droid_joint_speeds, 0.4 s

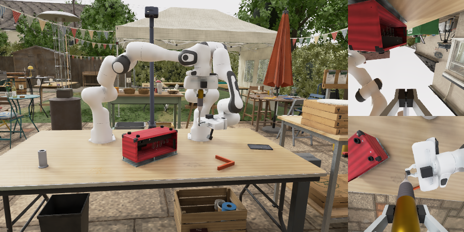R joints 39 35 33 67 -18 84 -117, 407 262 1134, -2 -1 -100, -11 99 0, 34. L joints -6 3 -14 164 89 88 14, 401 272 955, 35 -94 -6, 94 35 0, 2. Camera 1767 -81 1281, -97 14 -19, 13 99 2

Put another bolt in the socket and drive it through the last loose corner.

[-0.01, -0.01, 0.01, 0.03, 0.02, -0.03, 0.00, 0.70, 0.00, 0.00, 0.00, 0.00, 0.00, 0.00, 0.00, 0.94]
